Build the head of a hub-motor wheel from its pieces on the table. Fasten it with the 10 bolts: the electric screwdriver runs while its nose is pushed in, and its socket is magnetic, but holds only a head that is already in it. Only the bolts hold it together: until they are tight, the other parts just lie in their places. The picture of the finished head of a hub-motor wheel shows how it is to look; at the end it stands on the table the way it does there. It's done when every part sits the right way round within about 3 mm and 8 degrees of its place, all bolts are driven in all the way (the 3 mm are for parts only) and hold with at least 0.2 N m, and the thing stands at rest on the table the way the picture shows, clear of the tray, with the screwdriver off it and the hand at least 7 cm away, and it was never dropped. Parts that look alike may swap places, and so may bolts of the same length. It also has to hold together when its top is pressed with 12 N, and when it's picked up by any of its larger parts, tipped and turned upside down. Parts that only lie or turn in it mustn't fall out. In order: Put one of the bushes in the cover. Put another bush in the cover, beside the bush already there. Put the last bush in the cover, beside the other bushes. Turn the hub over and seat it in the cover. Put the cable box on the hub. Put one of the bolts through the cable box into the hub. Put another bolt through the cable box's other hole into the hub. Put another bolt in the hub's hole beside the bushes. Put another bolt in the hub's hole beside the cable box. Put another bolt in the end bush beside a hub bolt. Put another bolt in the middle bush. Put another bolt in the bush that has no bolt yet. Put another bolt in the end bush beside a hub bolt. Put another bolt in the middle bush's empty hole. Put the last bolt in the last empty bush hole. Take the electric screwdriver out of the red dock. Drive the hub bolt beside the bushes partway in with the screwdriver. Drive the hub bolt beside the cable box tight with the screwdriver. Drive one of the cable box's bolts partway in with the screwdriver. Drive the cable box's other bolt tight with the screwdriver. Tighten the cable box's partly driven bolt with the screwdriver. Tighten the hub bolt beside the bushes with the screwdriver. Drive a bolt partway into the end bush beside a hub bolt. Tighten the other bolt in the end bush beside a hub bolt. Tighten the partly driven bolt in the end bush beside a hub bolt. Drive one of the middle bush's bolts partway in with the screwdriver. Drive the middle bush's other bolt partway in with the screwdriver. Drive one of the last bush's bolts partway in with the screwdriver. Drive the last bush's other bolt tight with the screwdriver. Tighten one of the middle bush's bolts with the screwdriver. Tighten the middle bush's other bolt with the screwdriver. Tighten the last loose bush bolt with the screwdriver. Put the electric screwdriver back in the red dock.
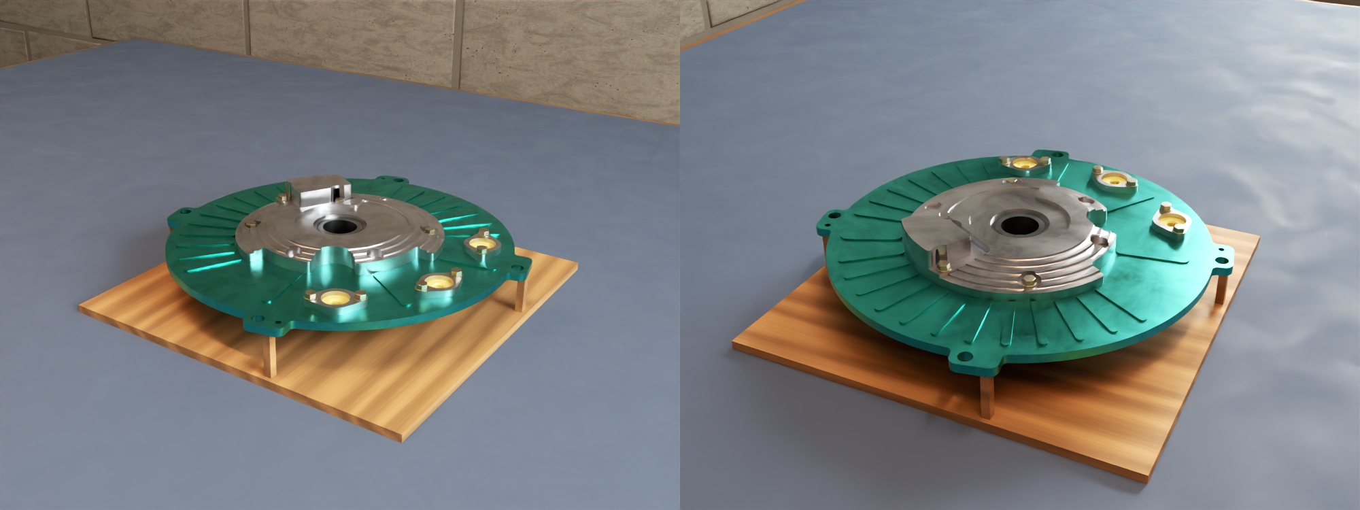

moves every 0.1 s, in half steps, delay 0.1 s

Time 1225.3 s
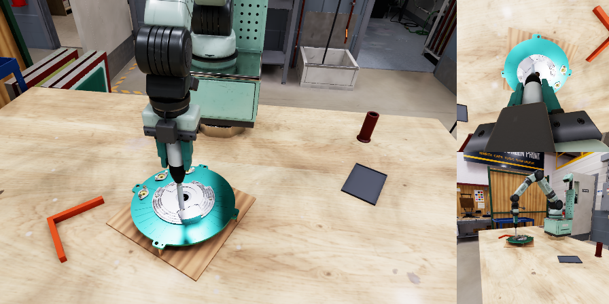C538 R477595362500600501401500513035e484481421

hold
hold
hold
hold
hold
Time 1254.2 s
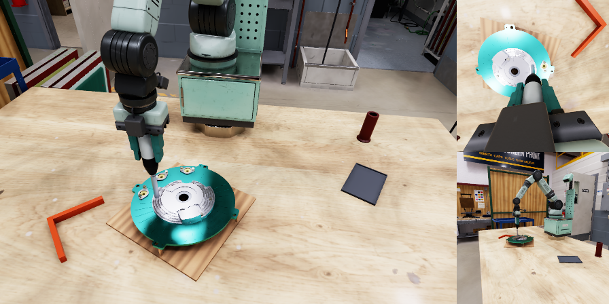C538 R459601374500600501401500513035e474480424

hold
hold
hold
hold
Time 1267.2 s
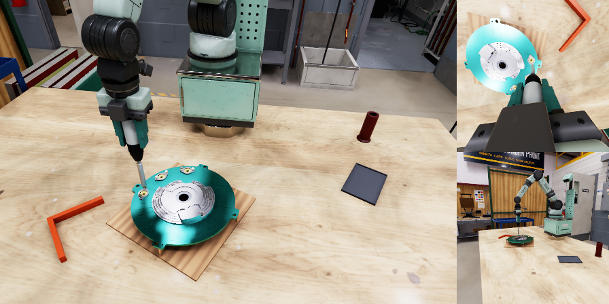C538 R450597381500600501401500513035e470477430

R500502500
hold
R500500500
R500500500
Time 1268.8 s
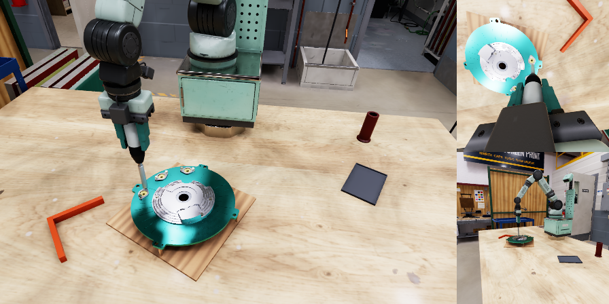C538 R450599381500600501401500513035e470477429

hold
hold
hold
hold
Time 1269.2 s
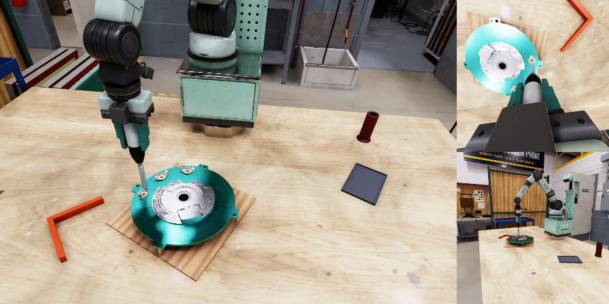C538 R450599381501600501401500513035e470477429

hold
hold
hold
hold
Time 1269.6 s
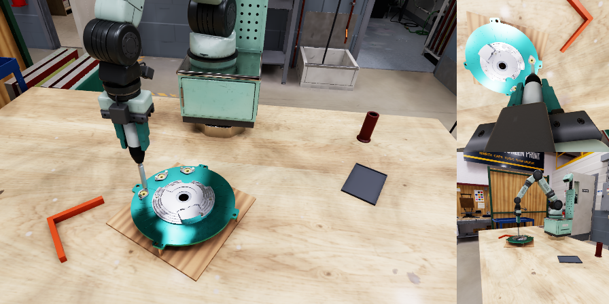C538 R450599381501600501401500513035e470477429

hold
hold
hold
R500502500
R500504502
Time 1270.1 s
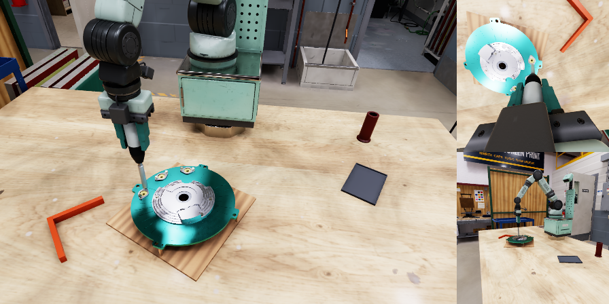C538 R450599381501600501401500513035e470477429

R502506502
hold
hold
R502504502
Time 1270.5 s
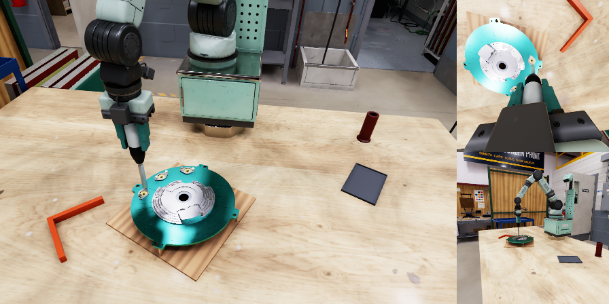C538 R450599381500600501401500513035e470477429

hold
R500506502
R498506502
hold
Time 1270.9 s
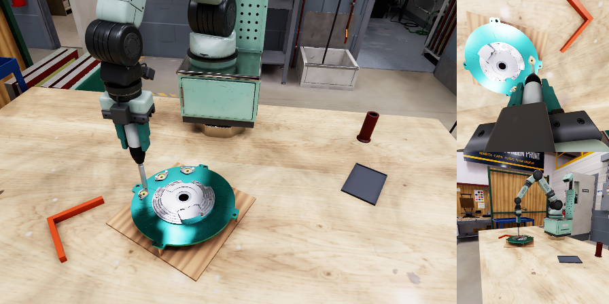C538 R450599381500600500401500513035e470477429

R498504500
R498506498500500500500
R500506498
hold
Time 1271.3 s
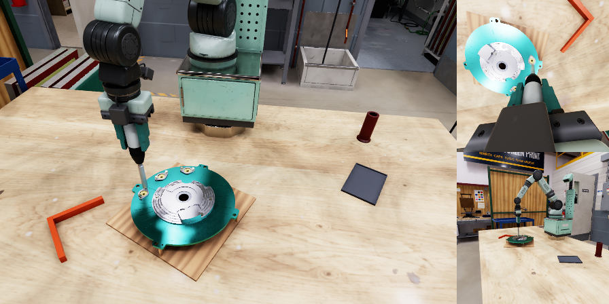C538 R450600381501600501401501513035e470478429

R502506500
hold
hold
R502504502
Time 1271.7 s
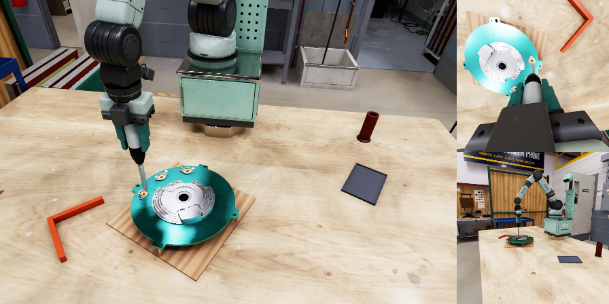C538 R450600381500600501401500513035e470478429

R500506502
R500506500
hold
hold
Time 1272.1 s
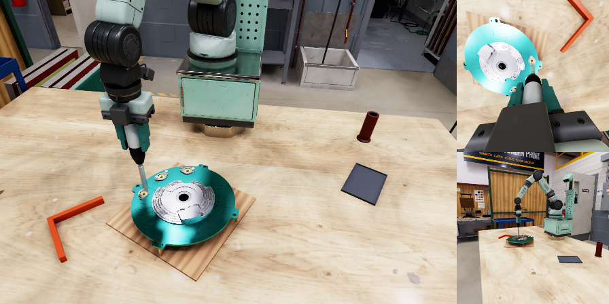C538 R450600381500600501401500513035e470478429

hold
hold
hold
hold
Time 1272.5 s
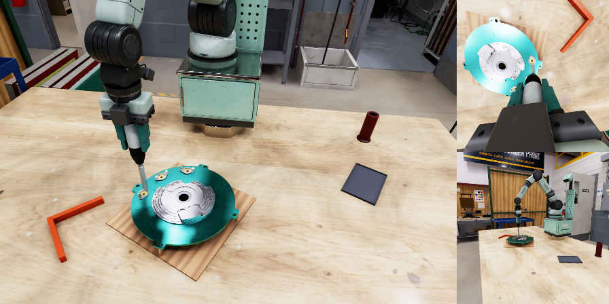C538 R450600381500600501401500513035e470478429

hold
hold
hold
hold
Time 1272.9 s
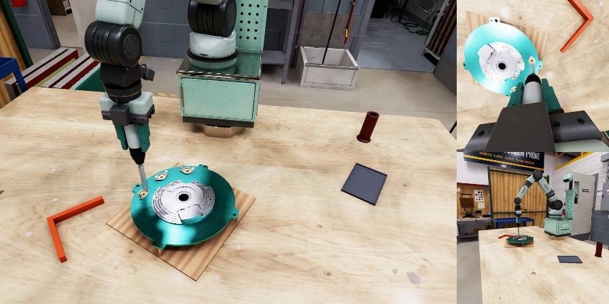C538 R450600381500600501401500513035e470478429

hold
hold
hold
hold
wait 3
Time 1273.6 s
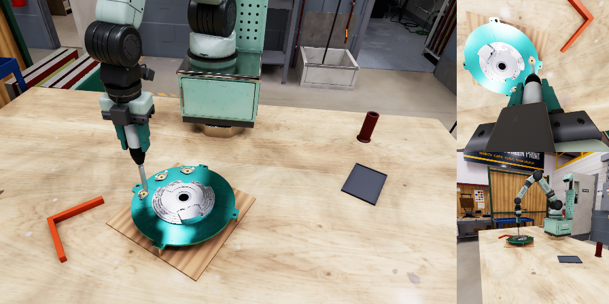C538 R450600381500600501401500513035e470478429

hold
hold
hold
hold
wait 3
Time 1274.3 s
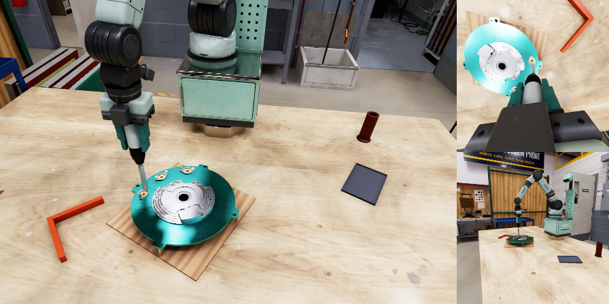C538 R450600381500600501401500513035e470478429

hold
hold
hold
hold
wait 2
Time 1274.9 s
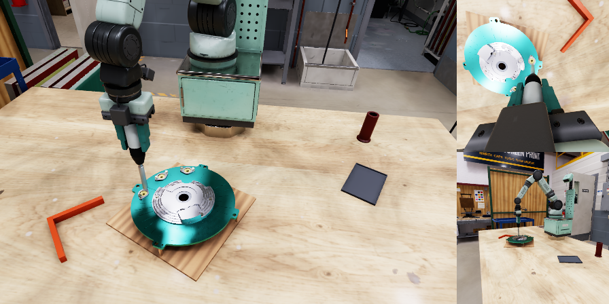C538 R450600381500600501401500513035e470478429

hold
hold
hold
hold
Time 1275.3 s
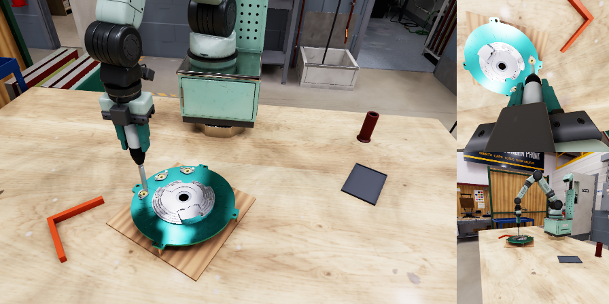C538 R450600381500600501401500513035e470478429

hold
hold
hold
hold
hold
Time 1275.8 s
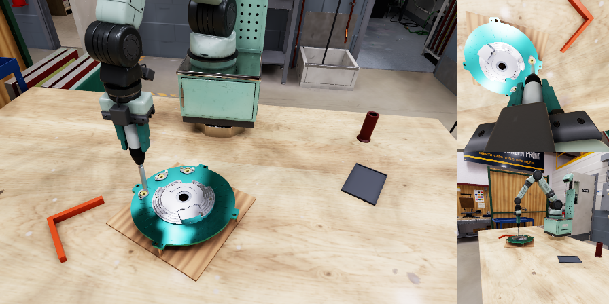C538 R450600381500600501401500513035e470478429

hold
hold
hold
hold
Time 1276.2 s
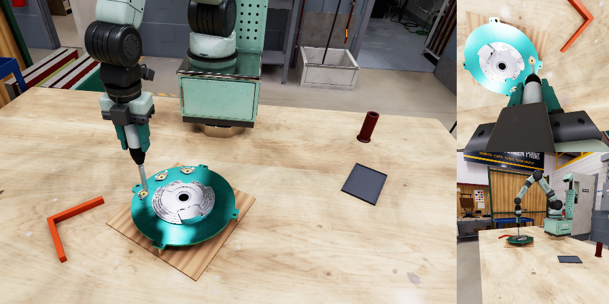C538 R450600381500600501401500513035e470478429

hold
hold
hold
hold
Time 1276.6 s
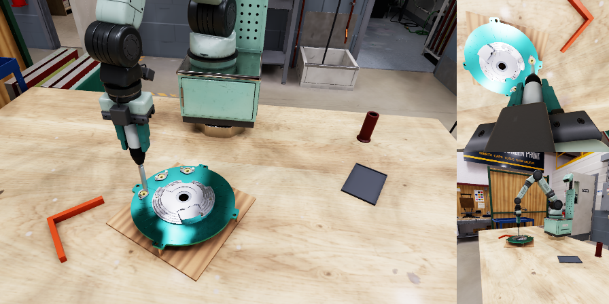C538 R450600381500600501401500513035e470478429

hold
hold
hold
hold
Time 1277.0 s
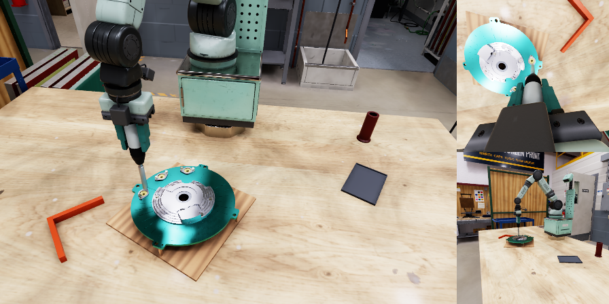C538 R450600381500600501401500513035e470478429

hold
hold
hold
hold
hold
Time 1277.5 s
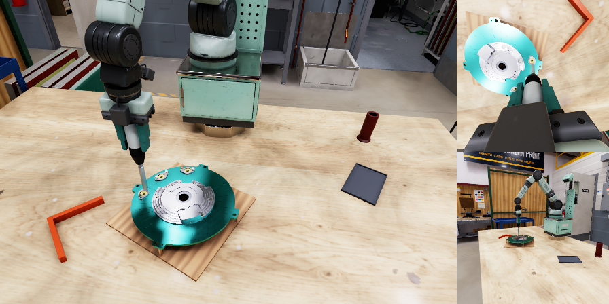C538 R450600381500600501401500513035e470478429

hold
hold
hold
hold
hold
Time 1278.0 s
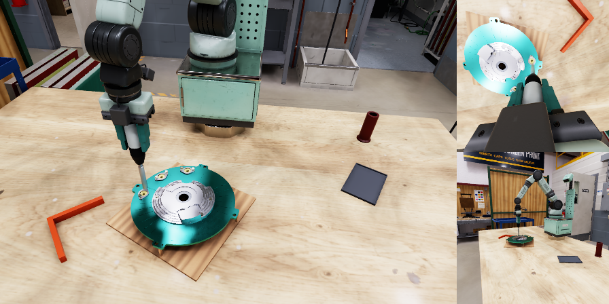C538 R450600381500600501401500513035e470478429

hold
hold
hold
hold
hold
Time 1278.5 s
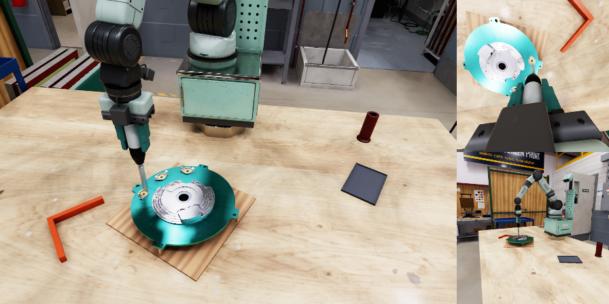C538 R450600381500600501401500513035e470478429

hold
hold
hold
hold
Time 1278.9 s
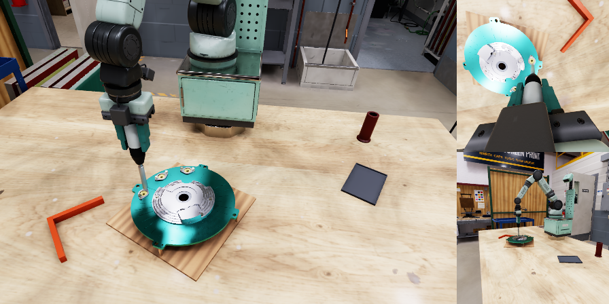C538 R450600381500600501401500513035e470478429

hold
hold
hold
hold
hold
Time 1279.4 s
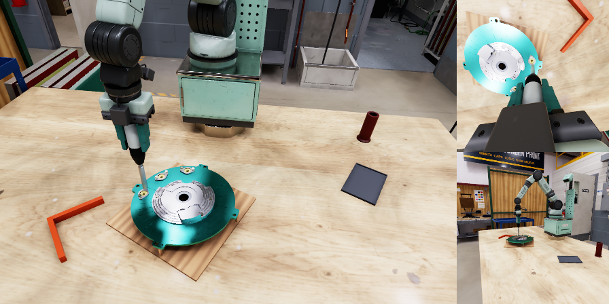C538 R450600381500600501401500513035e470478429

hold
hold
hold
hold
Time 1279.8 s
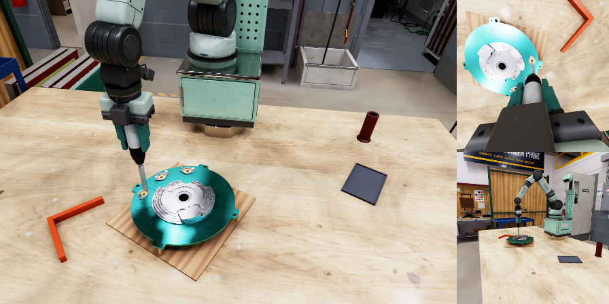C538 R450600381500600501401500513035e470478429

hold
hold
hold
hold
R500498500
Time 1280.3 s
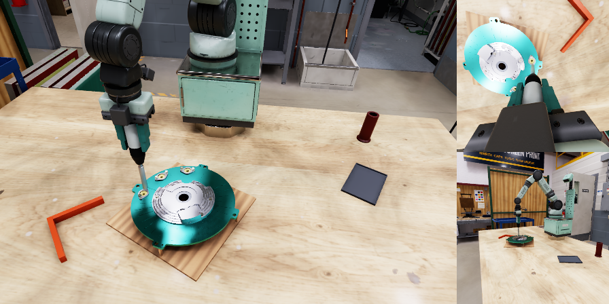C538 R450600381500600501401500513035e470478429

R500490500
R500480494
R497466486
R496470474
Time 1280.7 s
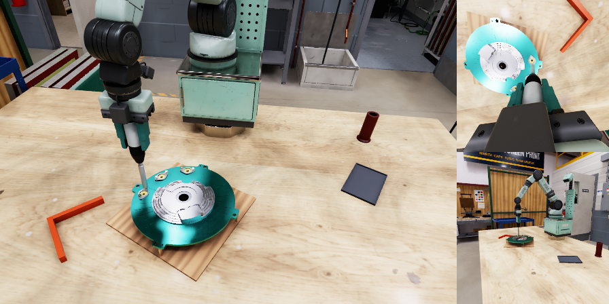C538 R450598381500600500401500513035e470477430

R494486464
R494498462
R494498466
R495498476
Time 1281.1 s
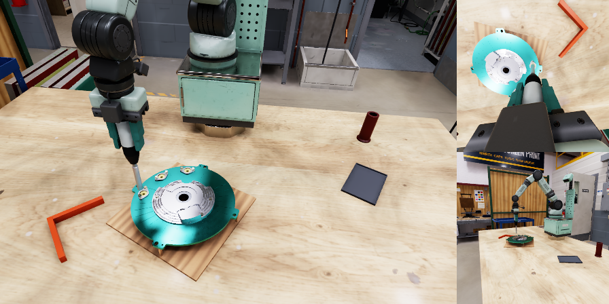C538 R449594374500600501401500513035e470478428

R497500486
R500502492
hold
hold
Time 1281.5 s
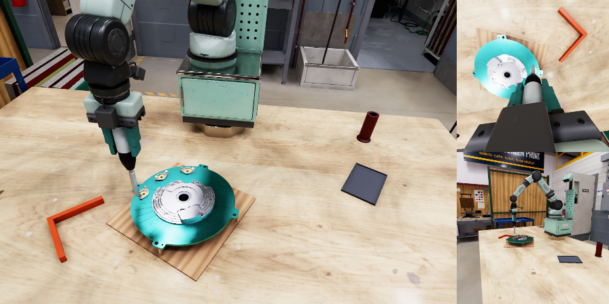C538 R448595370500600501401500513035e470480426

hold
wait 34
R500496504
R501494510
R499500514
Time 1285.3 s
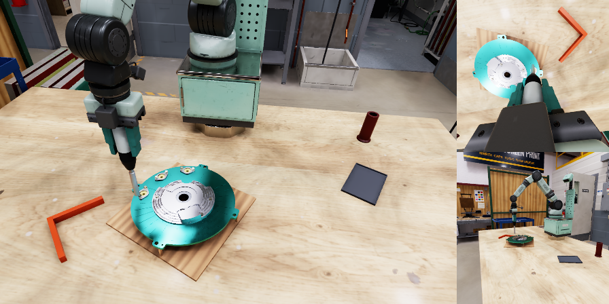C538 R449595371500600500401500513035e470480426

R499508516
R499510510
R500508504
hold
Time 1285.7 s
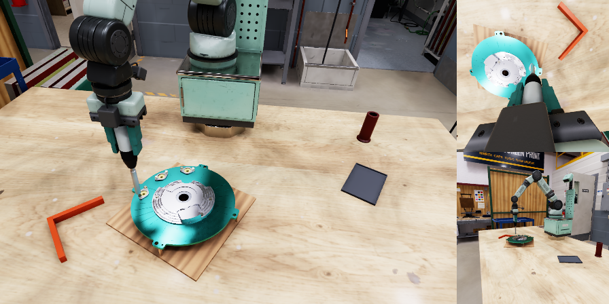C538 R448596374500600500401500513035e469479427

R500500500
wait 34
R500500502
hold
R500502500
